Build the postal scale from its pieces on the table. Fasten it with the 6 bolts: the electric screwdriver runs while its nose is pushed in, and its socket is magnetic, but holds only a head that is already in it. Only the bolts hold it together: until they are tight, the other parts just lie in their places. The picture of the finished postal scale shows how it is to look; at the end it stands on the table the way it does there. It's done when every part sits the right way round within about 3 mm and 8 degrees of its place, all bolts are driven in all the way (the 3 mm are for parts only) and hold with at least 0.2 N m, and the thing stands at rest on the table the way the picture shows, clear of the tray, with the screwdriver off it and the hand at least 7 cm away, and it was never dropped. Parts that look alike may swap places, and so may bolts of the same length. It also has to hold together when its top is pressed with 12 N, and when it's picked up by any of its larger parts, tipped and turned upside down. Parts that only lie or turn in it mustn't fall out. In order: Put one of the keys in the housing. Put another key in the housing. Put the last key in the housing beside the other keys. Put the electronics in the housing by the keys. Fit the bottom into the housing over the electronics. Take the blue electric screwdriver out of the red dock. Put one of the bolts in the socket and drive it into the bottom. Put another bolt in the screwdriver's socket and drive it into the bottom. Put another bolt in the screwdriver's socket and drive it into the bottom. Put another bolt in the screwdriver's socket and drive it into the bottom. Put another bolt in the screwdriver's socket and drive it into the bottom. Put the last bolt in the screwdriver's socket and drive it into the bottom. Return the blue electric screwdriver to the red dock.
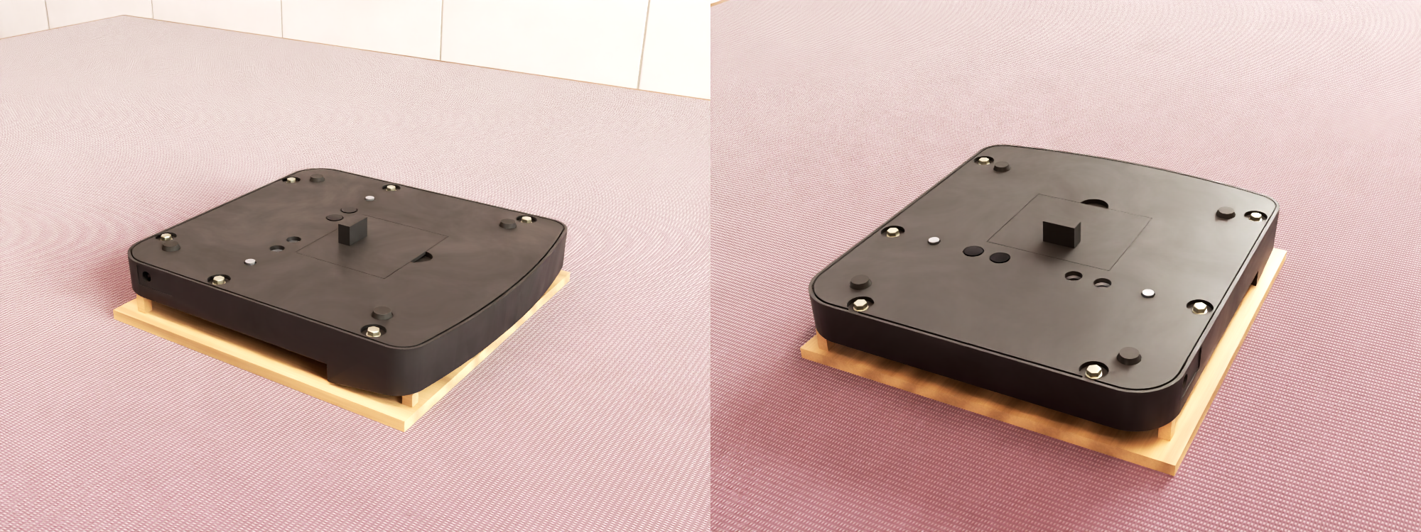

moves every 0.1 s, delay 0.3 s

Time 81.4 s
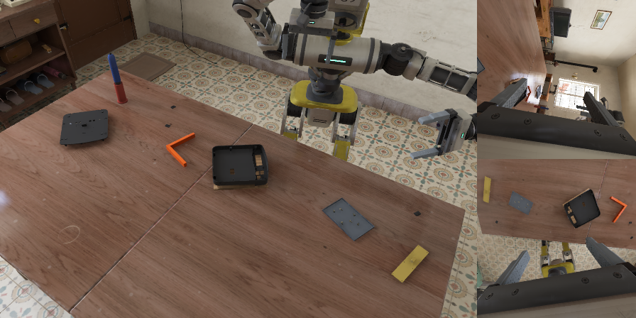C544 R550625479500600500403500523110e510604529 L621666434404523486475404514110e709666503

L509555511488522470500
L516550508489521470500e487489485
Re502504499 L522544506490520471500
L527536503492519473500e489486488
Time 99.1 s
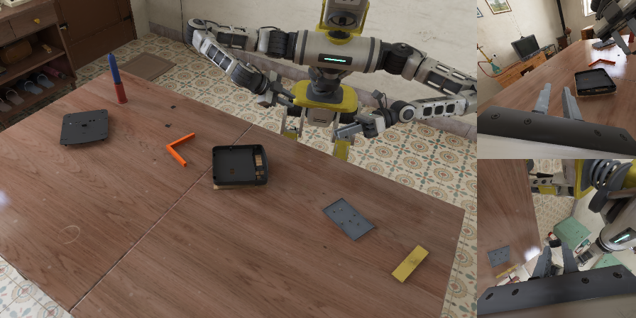C544 R549684510578561515522451584021e466645561 L580680463406522476490550586023e702666493

R483532484491494514500
R483536475491493514500
R483537468492493514500
R483538465492493514500
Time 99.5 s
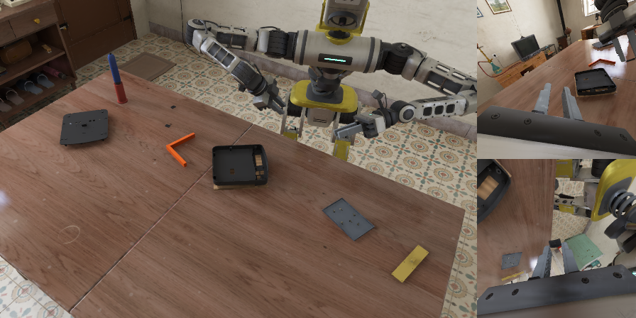C544 R542696508561578511523468592021e466646560 L580680463406522476490550586023e702666493

R483538465492492515500
R484538466493492515500
R485537466493492515500
R484537468494492514500
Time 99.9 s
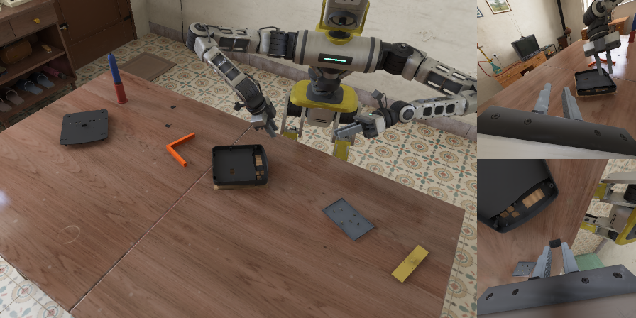C544 R534712493542590507517484597021e470644545 L580680463406522476490550586023e702666493

R483535469494493514500
R486529474495494512500e513510476
R492521483497496508500e507514485
R496513491
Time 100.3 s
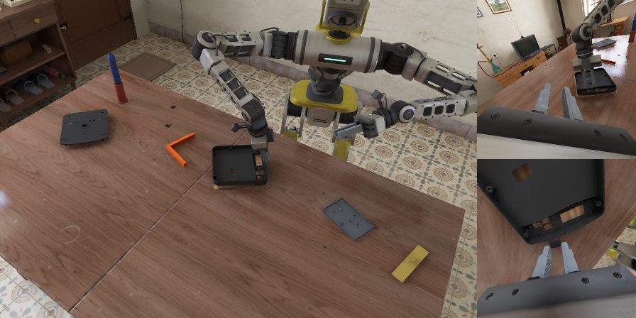C544 R527729479521598503507495600021e477645530 L580680463406522476490550586023e702666493

R499505496499500501500
R500501499
hold
hold
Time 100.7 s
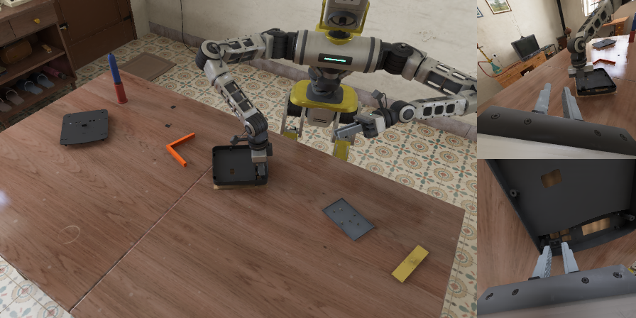C544 R525735474514599501503498600021e479649526 L580680463406522476490550586023e702666493

hold
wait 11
R500505501
R500512501
R499514501
